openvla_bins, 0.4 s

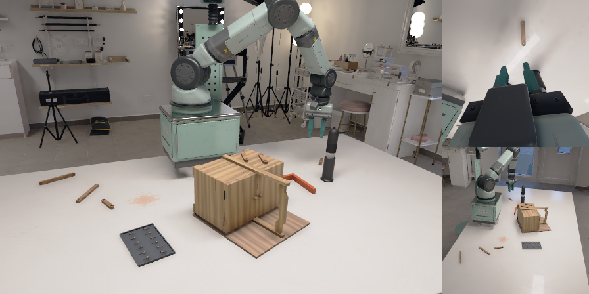R 378 -52 1323, -2 93 36, 95 13 -29, 34. Camera 549, 2 -94 -35

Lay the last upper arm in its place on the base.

133 155 193 127 137 132 92
